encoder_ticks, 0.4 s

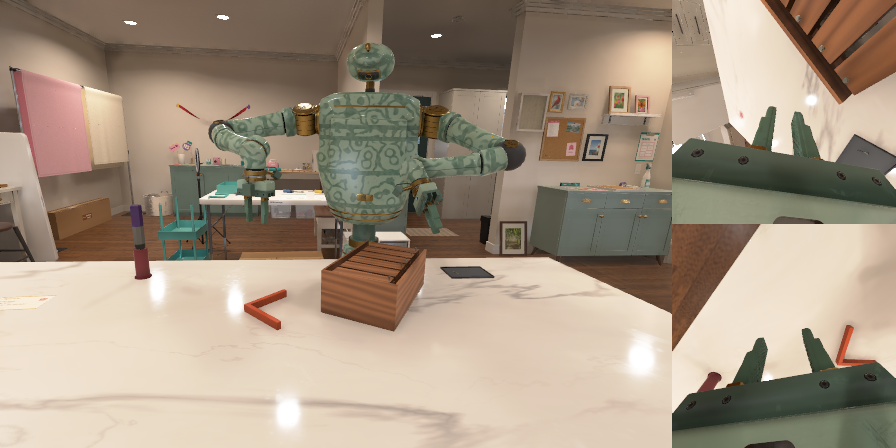R joints 65 70 -78 118 103 -97 -82, 379 -331 187, 0 0 -100, 34 94 0, 48. L joints 69 44 -101 133 65 -129 56, 402 215 193, 61 29 -74, -76 -4 -64, 22. Torso joints 390. Base. Camera 1384 17 417, -97 -10 -23, -10 99 2
2789,2842,1162,3391,3222,945,1113,48,2835,2551,896,3567,2788,578,2689,22,390,0,0,2048

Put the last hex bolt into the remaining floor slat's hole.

2789,2842,1162,3392,3222,944,1114,48,2817,2606,733,3659,2765,423,2551,22,390,0,0,2048
